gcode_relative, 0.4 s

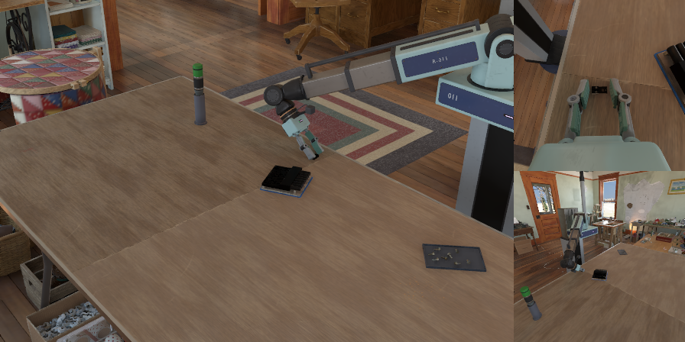R 426 -377 22, -13 70 -71, 98 18 -1, 35. Base. Camera 1782 924 1040, -56 -66 -50, -76 65 -1

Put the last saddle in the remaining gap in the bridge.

G91 G1 X0.5 Y0.3 Z19.3 A-5.4 B-5.8 C13.4 S35.2
